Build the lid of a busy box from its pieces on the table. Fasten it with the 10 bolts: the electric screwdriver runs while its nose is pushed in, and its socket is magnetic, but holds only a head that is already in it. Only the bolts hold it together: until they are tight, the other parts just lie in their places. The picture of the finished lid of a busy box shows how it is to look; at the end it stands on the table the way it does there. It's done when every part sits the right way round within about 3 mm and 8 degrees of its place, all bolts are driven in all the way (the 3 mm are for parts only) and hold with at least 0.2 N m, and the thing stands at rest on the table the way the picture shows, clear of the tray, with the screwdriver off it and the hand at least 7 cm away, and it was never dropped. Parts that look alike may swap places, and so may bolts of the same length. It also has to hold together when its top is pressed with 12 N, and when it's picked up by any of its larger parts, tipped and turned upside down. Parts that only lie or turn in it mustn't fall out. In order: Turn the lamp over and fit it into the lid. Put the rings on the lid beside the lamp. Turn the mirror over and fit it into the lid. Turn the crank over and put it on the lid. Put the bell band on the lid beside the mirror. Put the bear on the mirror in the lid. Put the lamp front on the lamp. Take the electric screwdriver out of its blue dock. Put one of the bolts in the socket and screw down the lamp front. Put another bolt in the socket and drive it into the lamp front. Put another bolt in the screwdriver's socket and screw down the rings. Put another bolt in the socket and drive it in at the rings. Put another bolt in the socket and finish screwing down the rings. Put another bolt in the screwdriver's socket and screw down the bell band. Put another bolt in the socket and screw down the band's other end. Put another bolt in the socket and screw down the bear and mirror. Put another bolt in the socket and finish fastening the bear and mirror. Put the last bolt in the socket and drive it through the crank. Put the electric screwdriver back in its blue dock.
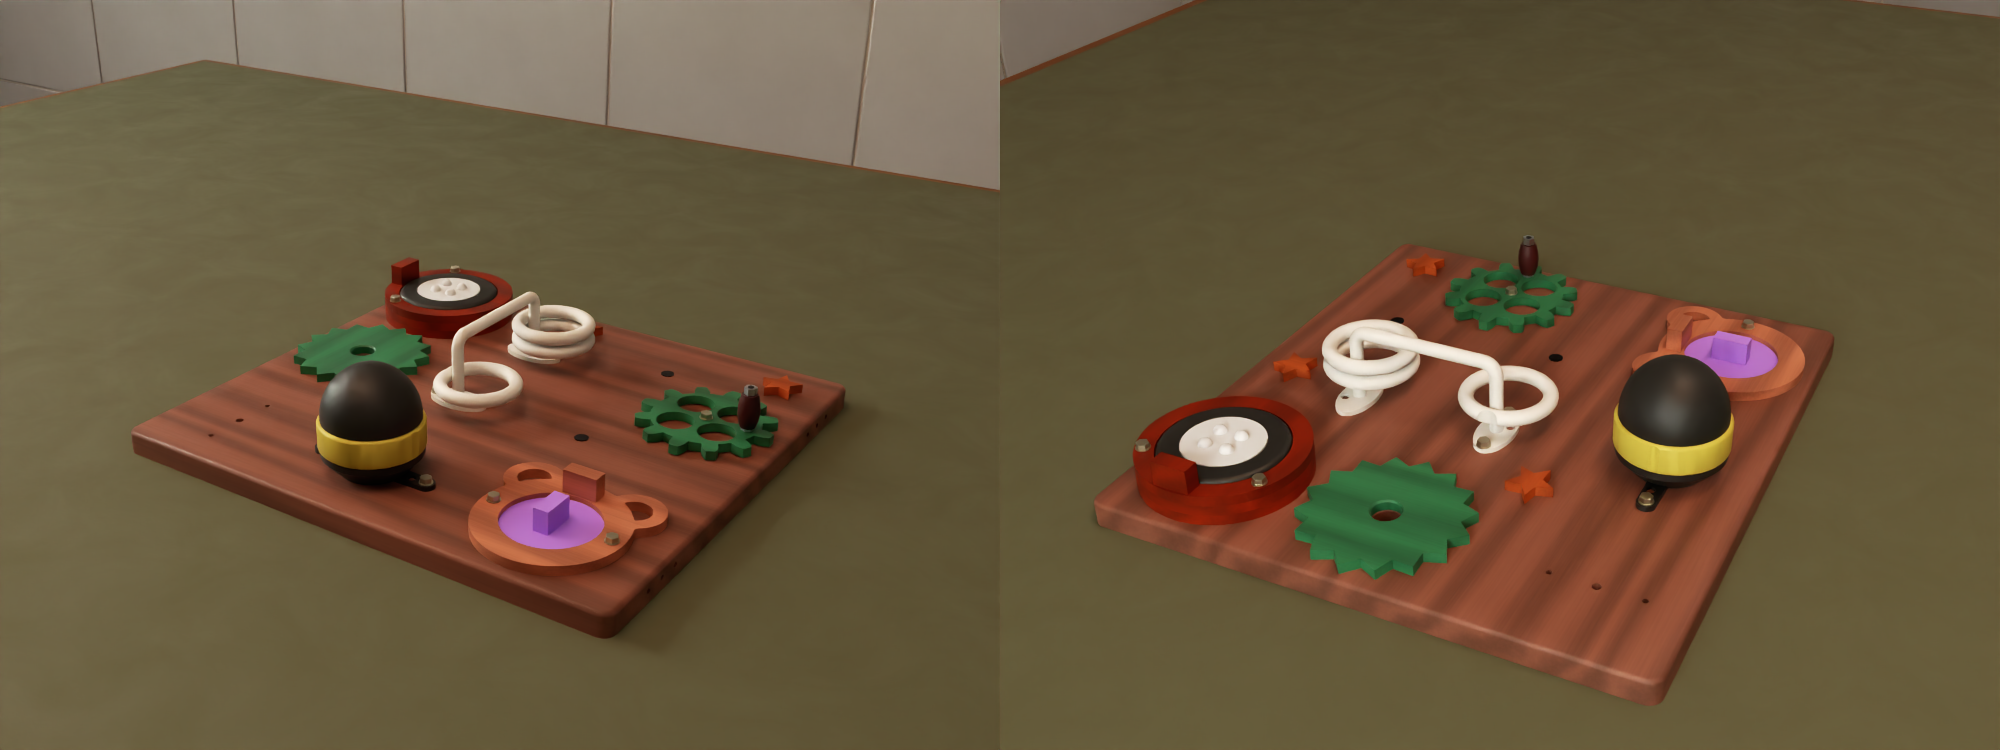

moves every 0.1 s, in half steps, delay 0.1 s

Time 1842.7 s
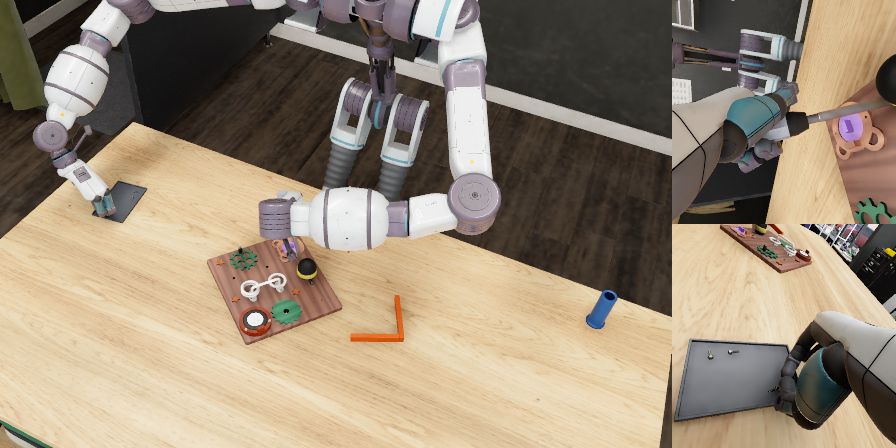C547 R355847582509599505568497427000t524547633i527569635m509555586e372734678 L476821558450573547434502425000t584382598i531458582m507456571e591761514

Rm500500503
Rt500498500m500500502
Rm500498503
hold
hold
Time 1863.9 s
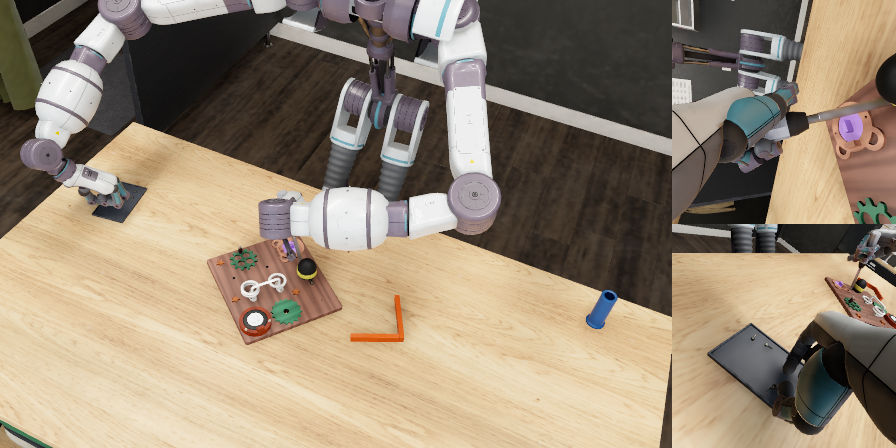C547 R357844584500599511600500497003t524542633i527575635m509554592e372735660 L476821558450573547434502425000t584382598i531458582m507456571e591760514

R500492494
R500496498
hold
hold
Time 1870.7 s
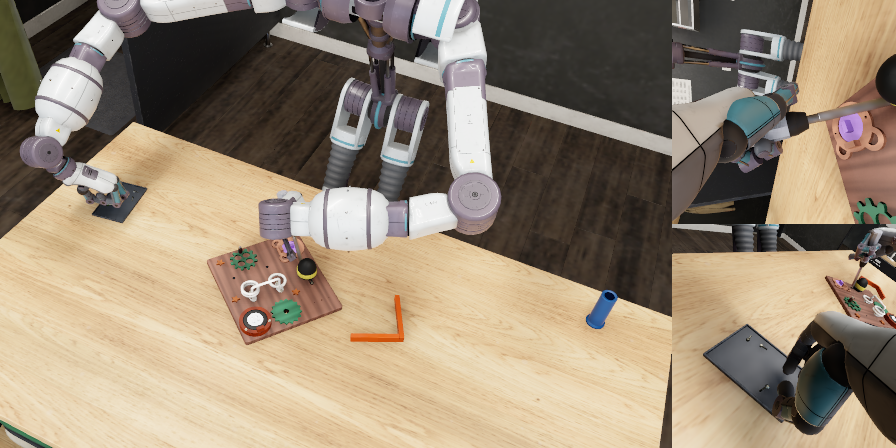C547 R357841583498599511600502498003t524542633i527575635m509554592e372734660 L476821558450573547434502425000t584382598i531458582m507456571e591760514

R500468502500482500500
R500456504500476500500
R500446502500470500500
R502440500500466500500
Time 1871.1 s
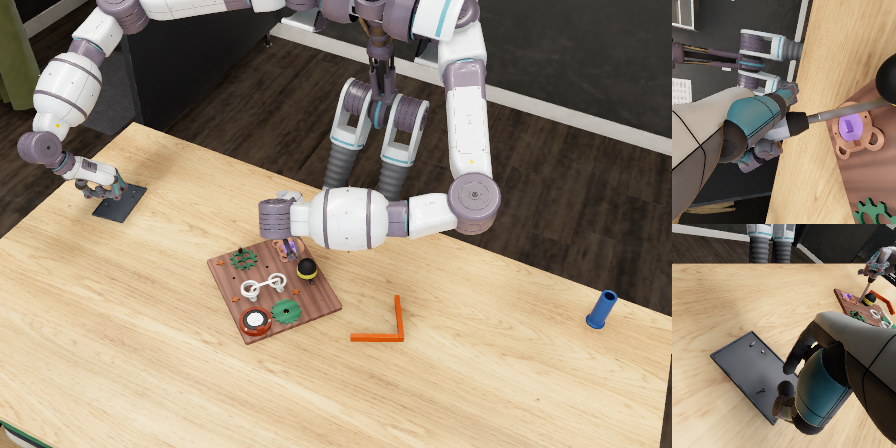C547 R357834583497599510599502511003t524542633i527575635m509554592e371732661 L476821558450573547434502425000t584382598i531458582m507456571e591760514

R504438500502464500500
R504442502502464500500
R502454504502464500500
R502476508502464500500e498484492
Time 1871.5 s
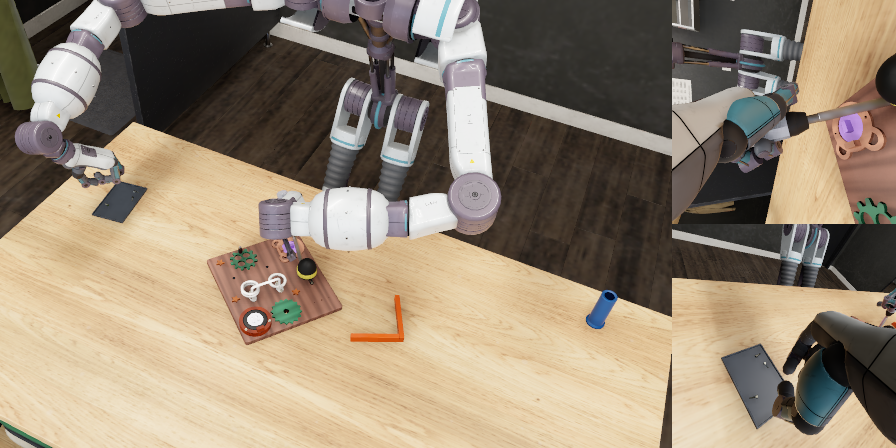C547 R358821584494599508592502539003t524542633i527575635m509554592e371726661 L476821558450573547434502425000t584382598i531458582m507456571e591760514

R502512508502466500500
R504546506502466500500
R504562506502464500500
R502562506500464500500
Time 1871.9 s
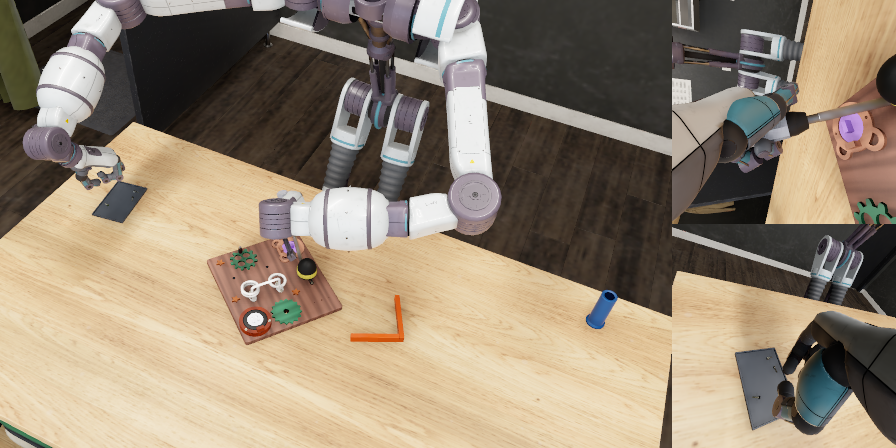C547 R358828585492599507580502560003t524542633i527575635m509554592e371728657 L476821558450573547434502425000t584382598i531458582m507456571e591760514

R502558504500466502500
R502552502500470502500
R502544502500476502500
R500532500500482500500
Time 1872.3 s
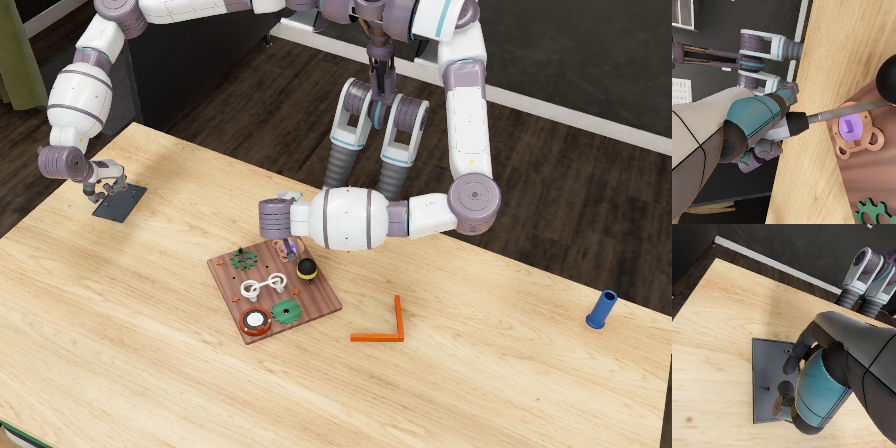C547 R358839586491599505565502576003t524542633i527575635m509554592e372732653 L476821558450573547434502425000t584382598i531458582m507456571e591760514

R500520498500488500500
R498512500
R500506500500498502500
hold
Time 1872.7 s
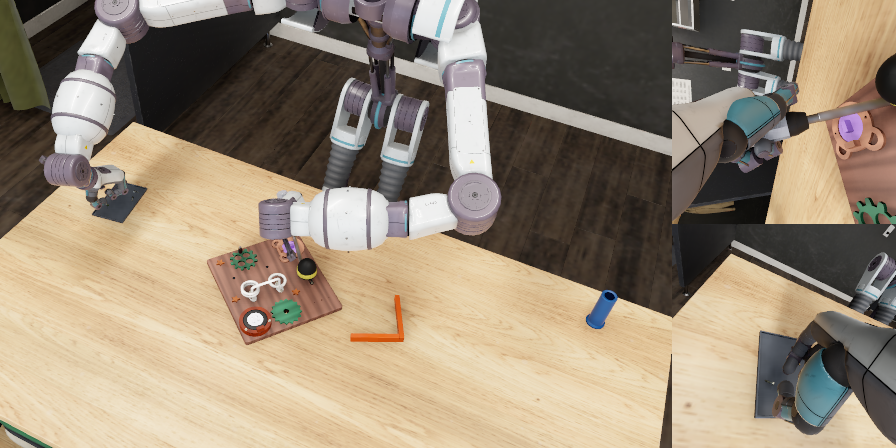C547 R358842586490599505560502580003t524542633i527575635m509554592e372733651 L476821558450573547434502425000t584382598i531458582m507456571e591760514

hold
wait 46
R498502502
R494504504
R488512508500502500500
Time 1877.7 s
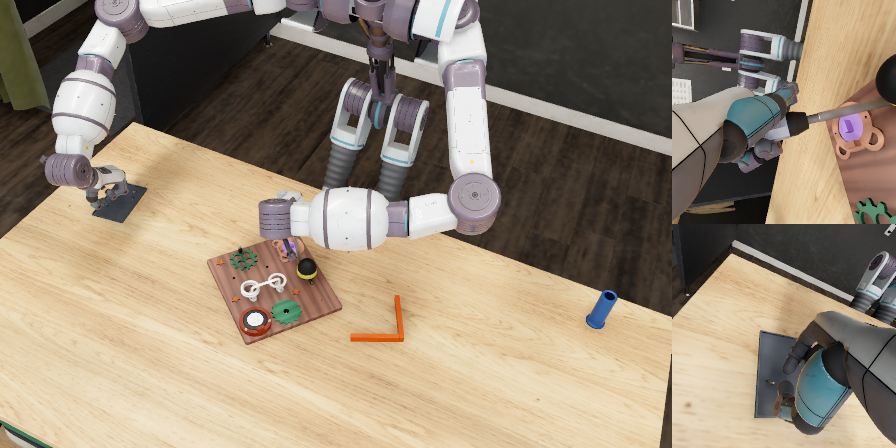C547 R358842586490599505560502580003t524542633i527575635m509554592e372733651 L476821558450573547434502425000t584382598i531458582m507456571e591760514

R484520511500504500500
R486522510e502504494
R492520506
R496514502
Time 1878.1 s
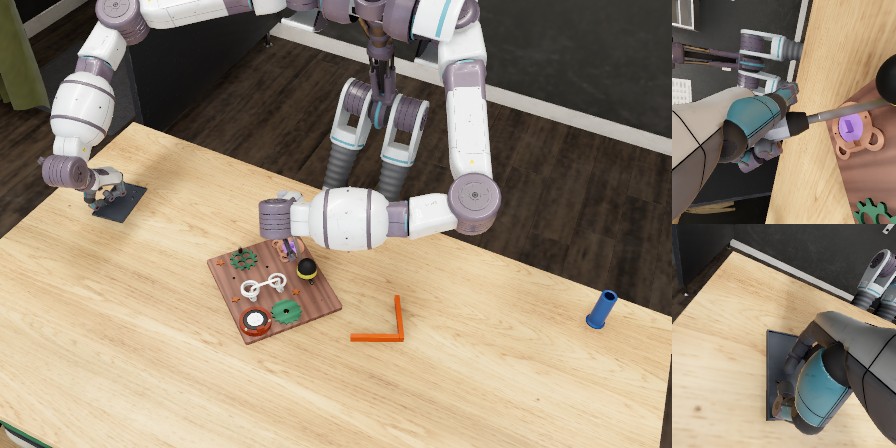C547 R355846588490599505562502579003t524542633i527575635m509554592e373734650 L476821558450573547434502425000t584382598i531458582m507456571e591760514

R500514502500500500500
R500510500
R500508500
hold
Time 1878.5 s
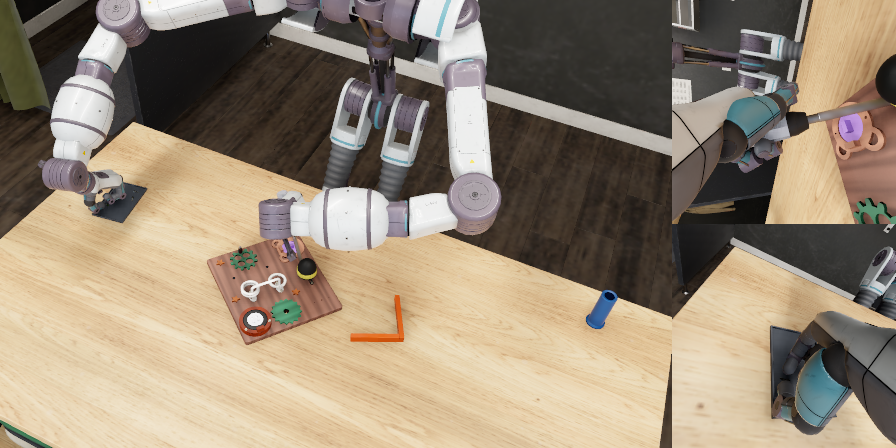C547 R355849588490599505562502579003t524542633i527575635m509554592e373735650 L476821558450573547434502425000t584382598i531458582m507456571e591760514

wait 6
Ri500500501
hold
hold
R500504500i500501501
hold
hold
R498504500
hold
hold
Ri499501500
hold
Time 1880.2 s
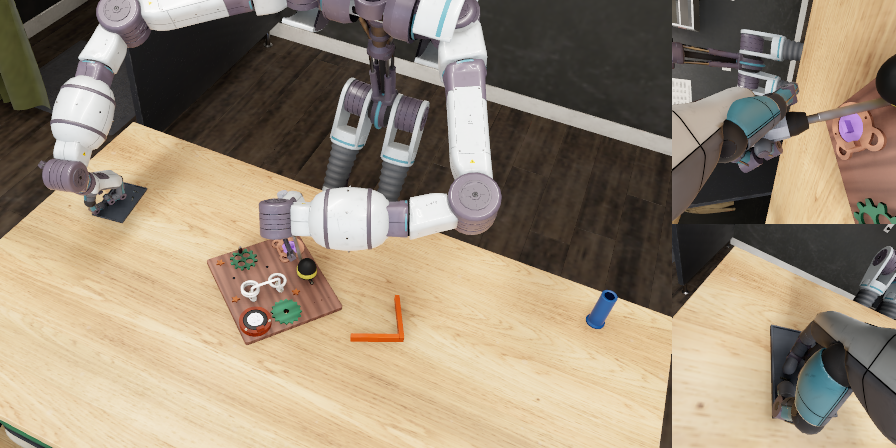C547 R355849588490599505562502579003t524541633i526575635m509554592e373736649 L476821558450573547434502425000t584382598i531458582m507456571e591760514

hold
Ri499501501
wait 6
Ri499500502
hold
hold
Rt500501500i500499500
Rt500505501i500495500
Ri501495500
Rt500504500i501495500
Rt500503500i500495500
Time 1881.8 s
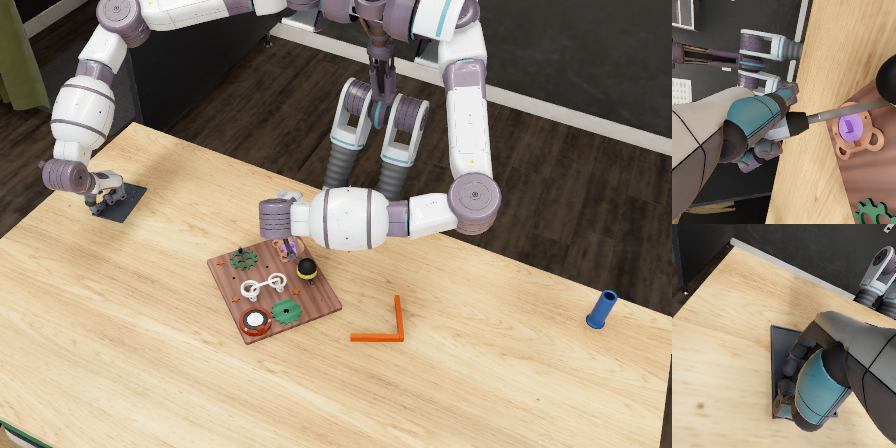C547 R355849588490599505562502579000t524546633i527570635m509554592e373736650 L476821558450573547434502425000t584382598i531458582m507456571e591760514

Rt500503500i500495500
Rt500503500
Rt500504500
Rt500501499
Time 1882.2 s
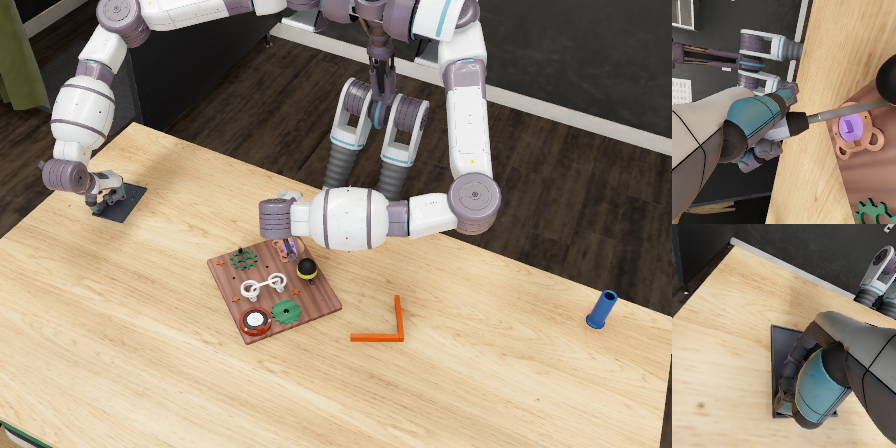C547 R355849588490599505562502579000t524548633i528566635m509554592e373735650 L476821558450573547434502425000t584382598i531458582m507456571e591760514

Rt501501499i501497499m500500497
Rt501501499m500499496
Rm500500496
Rt500502499i500498499m500500496
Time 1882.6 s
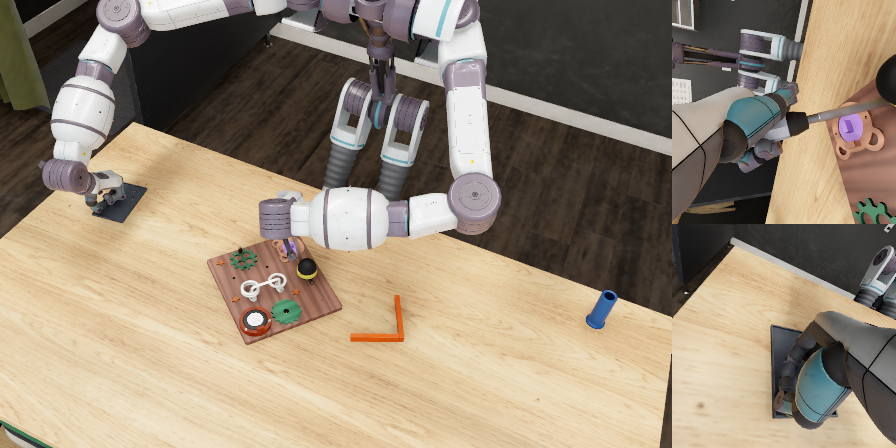C547 R355849588490599505562502579000t524549633i528565635m509553589e373736650 L476821558450573547434502425000t584382598i531458582m507456571e591760514

hold
Rm500501497
hold
hold
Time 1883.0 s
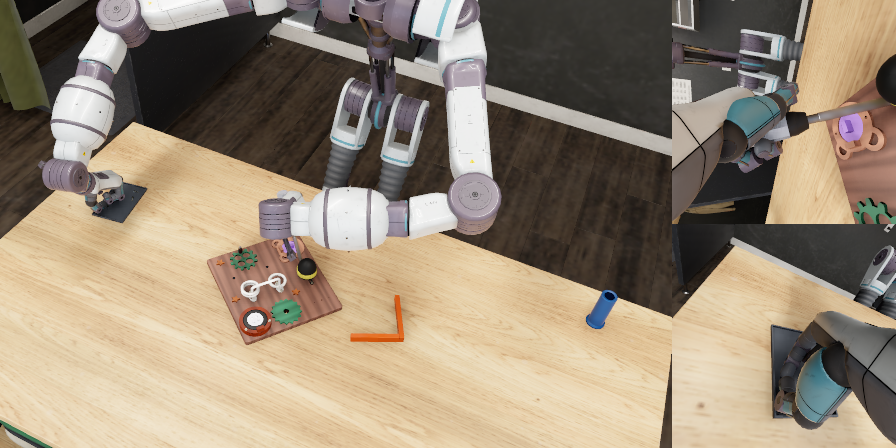C547 R355849588490599505562502579000t524549633i528565635m509555585e373736650 L476821558450573547434502425000t584382598i531458582m507456571e591760514

R500500500
R500496500
R500488500
R502478500498500498500
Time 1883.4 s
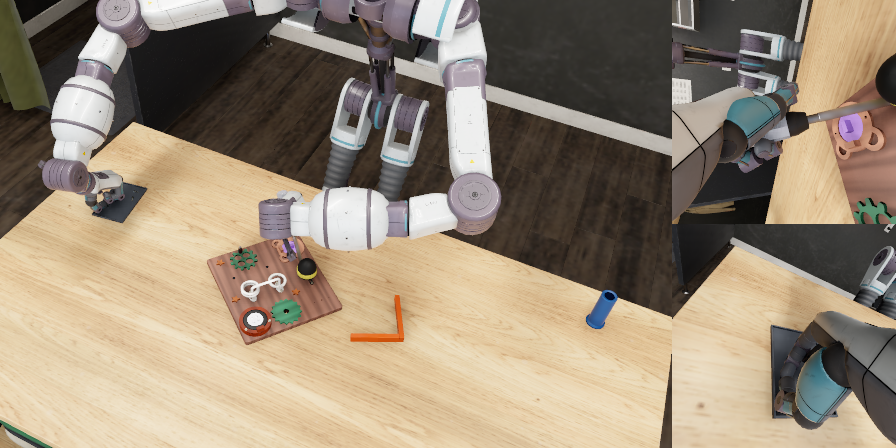C547 R355848588490599505562502579000t524549633i528565635m509555584e373735650 L476821558450573547434502425000t584382598i531458582m507456571e591760514

R508454498492502490500
R516432499487506480500
R524412499483508471500
R532406499479508467500
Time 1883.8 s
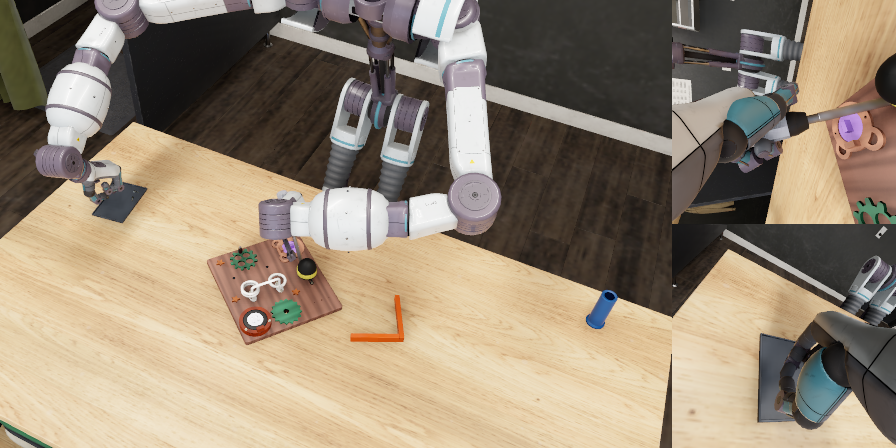C547 R358836587502600497565501576000t524549633i528565635m509555584e371730658 L476821558450573547434502425000t584382598i531458582m507456571e591760514

R540414497477508465500
R548428496477508465500e496476554 L500498500
R560448490475506465500 L500490500
R569462484475506467500 L500478502
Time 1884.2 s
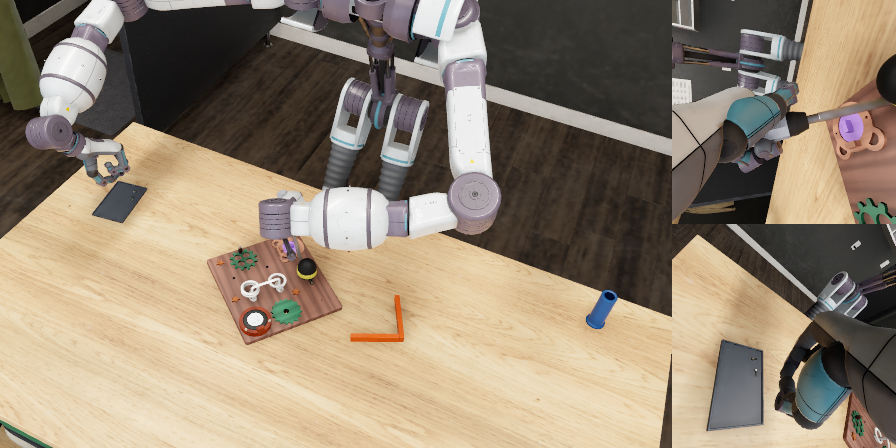C547 R369820585523595480568499573000t524549633i528565635m509555584e370725670 L476820558450573547434502425000t584382598i531458582m507456571e591760514

R583480485475508467500 L496454504
R591490483473508467500 L492432506
R596500487471508467500 L476420505502498502500
R597504485471508467500 L458424505508494506500
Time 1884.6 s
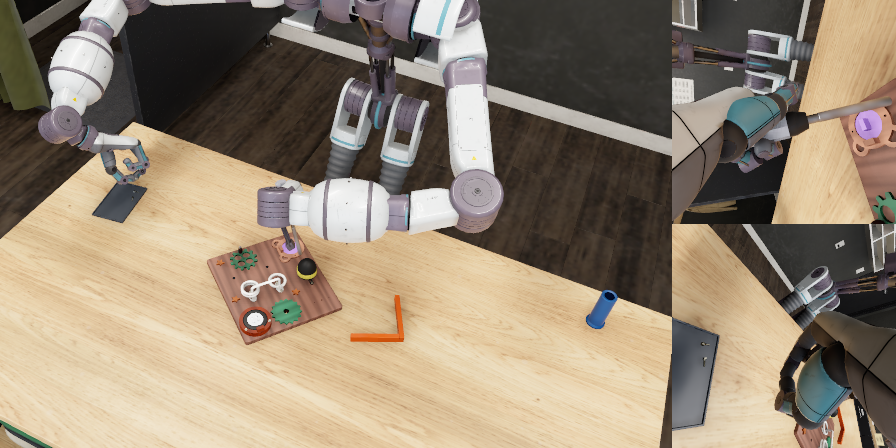C547 R385817582539585465571497570000t524549633i528565635m509555584e371726676 L475810559450573547434502425000t584382598i531458582m507456571e591757512

R599506483471508467500 L434438500514490510500
R601506481471506469500e503510520 L418450495518488515500
R605506482471508469500 L408458493519486519500
R605502482471508469500 L408458493519486521500e456524508
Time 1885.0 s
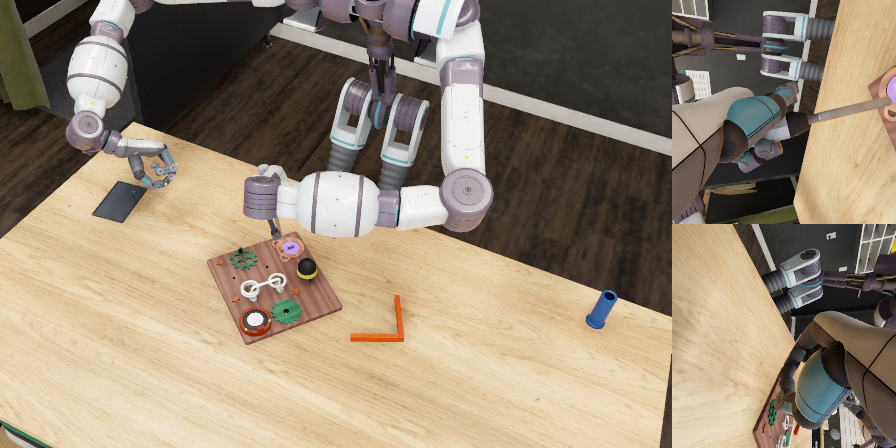C547 R408817577554565446574494567000t524549633i528564635m509555584e372729683 L458797559439562550440505420000t584382598i531458582m507456571e582757513

R605502484471508467500 L410458493519484521500
R603502484471508469500 L412458491517484519500
R597504485473508471500 L416460489517484519500
R590504487475506473500e504526492 L422464489515486517500
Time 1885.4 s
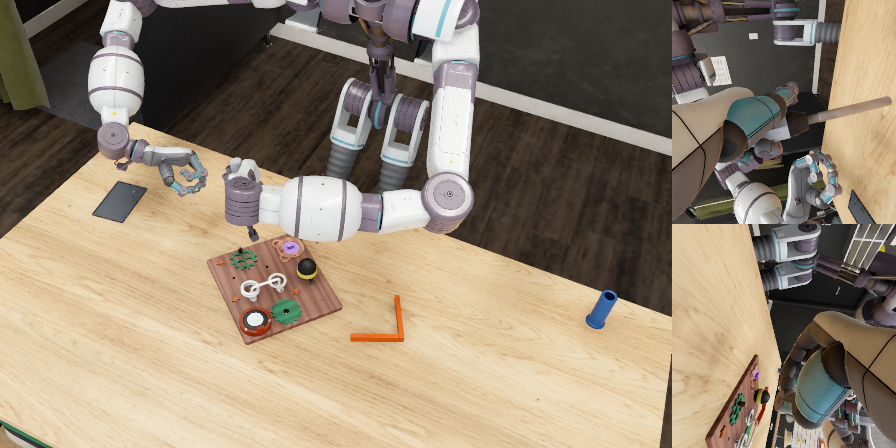C547 R427817573561544434576491565000t524549633i528564635m509555584e372733684 L442789557428548550446508416000t584382598i531458582m507456571e575761514

R576504491479504477500 L434472492514488514500
R560500492483504481500 L444474492512490512500
R540502495488504486500 L462486495508492508500
R526502497 L476490497504494506500
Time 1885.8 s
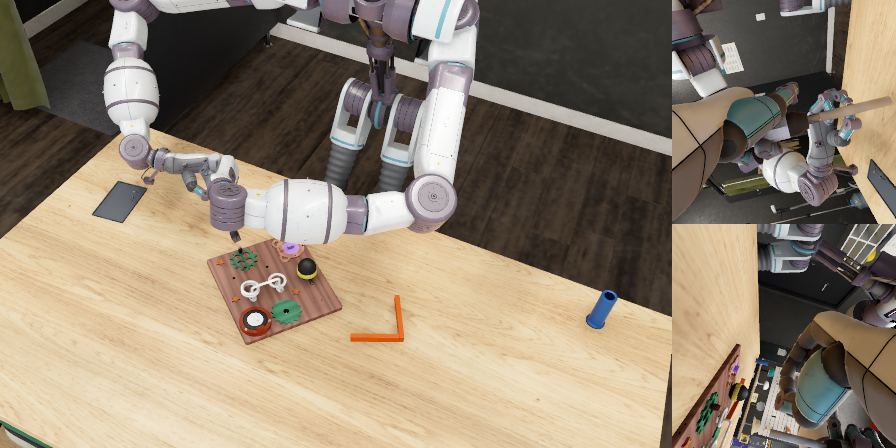C547 R441816571564526428576489564000t524549633i528564635m509555584e373738683 L428782556421537549451511413000t584382598i531458582m507456571e566765517

R512502498496502496500 L490494500
R506500500498500498500
hold
R500500500
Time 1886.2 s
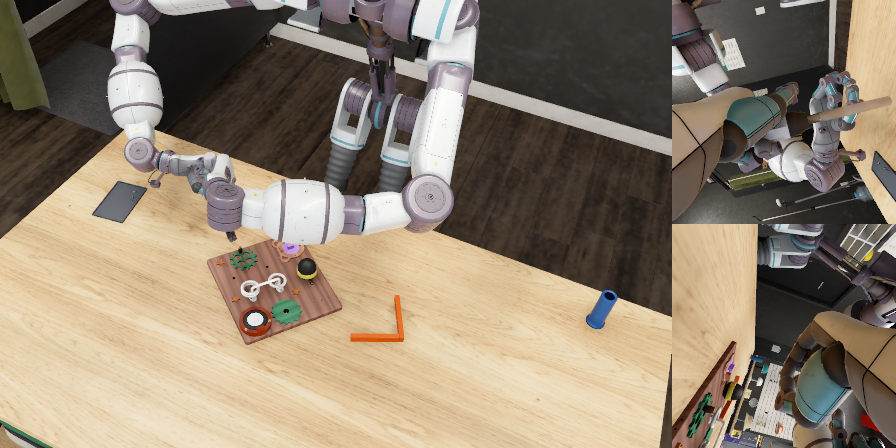C547 R444816571564522427576488563000t524549633i528564635m509555584e374740682 L426781556419534548453511413000t584382598i531458582m507456571e565766518

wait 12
Rt501502499
hold
hold
hold
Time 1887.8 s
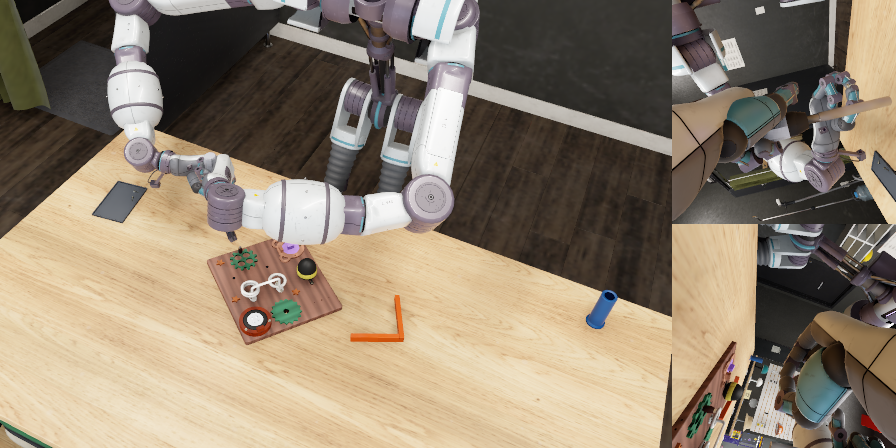C547 R444817571564522427576488563000t524549633i528564635m509555584e374740682 L426781556419534548453511413000t584382598i531458582m507456571e565766518

hold
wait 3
Ri500499500
hold
hold
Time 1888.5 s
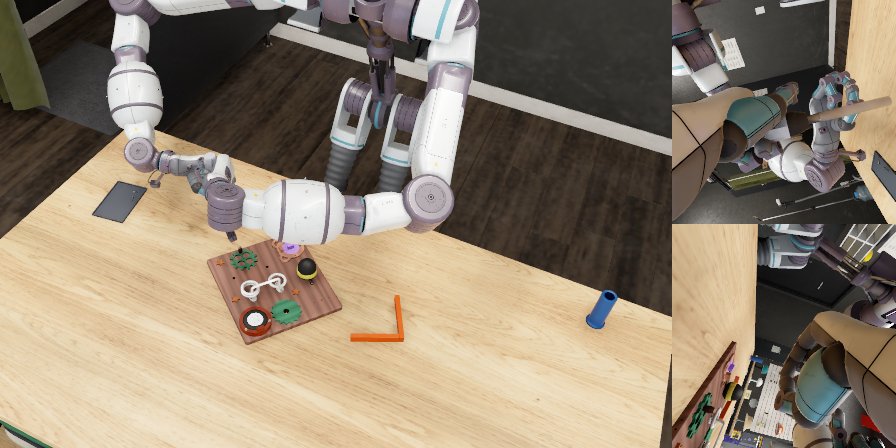C547 R444817571564522427576488563000t524549633i528564635m509555584e374740682 L426781556419534548453511413000t584382598i531458582m507456571e565766518

hold
hold
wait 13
Ri500498499
hold
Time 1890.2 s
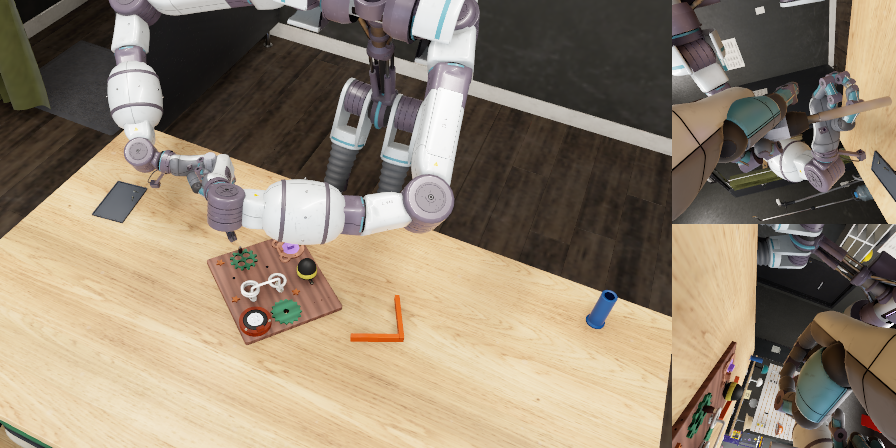C547 R444817571564522427576488563000t524549633i528564635m509555584e374740682 L426781556419534548453511413000t584382598i531458582m507456571e565766518

hold
hold
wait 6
Rt500502499
hold
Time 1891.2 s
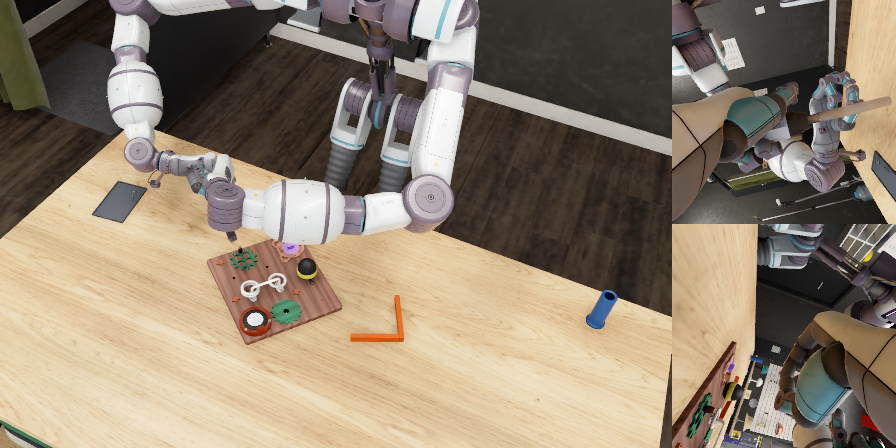C547 R444817571564522427576488563000t524549633i528564635m509555584e374740682 L426781556419534548453511413000t584382598i531458582m507456571e565766518

hold
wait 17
L500496506
L500490514
L501484530
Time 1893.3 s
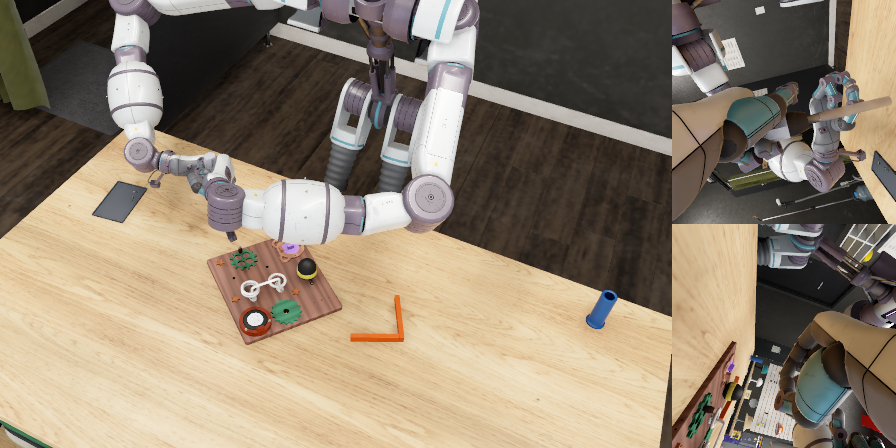C547 R444817571564522427576488563000t524549633i528564635m509555584e374740682 L426781556419534548453511413000t584382598i531458582m507456571e565766518

L503480542502500500500
L504482552
L504488556
L504496556
